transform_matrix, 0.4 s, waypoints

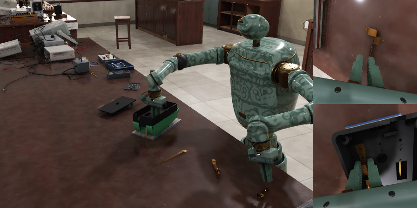R 639 -119 94, -1 0 -100, 53 -85 -1, 13. L 455 537 60, -7 32 -95, 20 -92 -33, 11. Base. Camera 1328 1401 843, -39 -84 -37, -91 42 -1
right matrix: 0.850 0.526 -0.010 0.639 0.526 -0.850 0.003 -0.119 -0.007 -0.008 -1.000 0.094; gripper: 0.013
left matrix: 0.977 0.198 -0.074 0.455 0.212 -0.924 0.317 0.537 -0.006 -0.326 -0.945 0.060; gripper: 0.011
base: 0.000 0.000 0.000

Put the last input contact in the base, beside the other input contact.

right matrix: 0.850 0.526 -0.008 0.638 0.526 -0.850 0.003 -0.118 -0.005 -0.007 -1.000 0.095
left matrix: 0.979 0.193 -0.064 0.455 0.203 -0.926 0.318 0.538 0.002 -0.325 -0.946 0.030
